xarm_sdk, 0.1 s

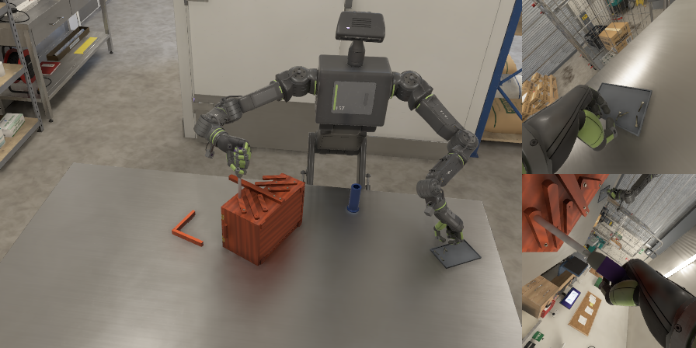R 652 -395 1117, 98 17 -14, -18 98 -10, 0, tips 35 63 103, 20 37 69, 5 36 68, -9 33 64, -22 37 55. L 573 332 783, 10 -3 -99, -31 -95 0, 1, tips 18 -35 106, 18 -58 108, 7 -43 74, -10 -40 66, -22 -39 60. Base. Camera 1960 -254 2090, -80 -5 -60, -7 100 1
right.set_servo_cartesian([651.8, -394.5, 1116.5, -143.6, 80.3, -133.6])
right.set_gripper_position(0)
right.move_thumb(35.0, 63.4, 102.9)
right.move_index(20.0, 36.9, 69.1)
right.move_middle(5.3, 36.1, 68.4)
right.move_ring(-9.4, 32.6, 63.7)
right.move_little(-21.9, 37.3, 54.6)
left.set_servo_cartesian([572.7, 331.7, 782.5, -179.8, -5.8, -17.9])
left.set_gripper_position(6)
left.move_thumb(17.9, -35.3, 106.3)
left.move_index(18.3, -58.5, 107.7)
left.move_middle(6.5, -43.5, 74.5)
left.move_ring(-9.7, -40.3, 65.9)
left.move_little(-21.6, -39.2, 59.5)
base.move(0.0, 0.0, 0.0)

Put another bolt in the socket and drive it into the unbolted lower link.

right.set_servo_cartesian([652.2, -394.5, 1112.2, -143.6, 80.4, -133.6])
right.move_thumb(34.0, 65.8, 101.4)
right.move_index(21.0, 44.8, 57.9)
right.move_middle(6.2, 44.1, 59.3)
right.move_ring(-9.4, 42.5, 52.4)
right.move_little(-21.8, 37.3, 54.8)
left.set_servo_cartesian([572.8, 331.4, 782.7, -179.8, -5.8, -17.9])
left.set_gripper_position(10)
left.move_thumb(17.9, -35.6, 106.4)
left.move_index(18.3, -58.4, 107.7)
left.move_middle(6.3, -43.6, 74.1)
left.move_ring(-9.7, -39.7, 65.3)
left.move_little(-21.4, -39.3, 58.9)
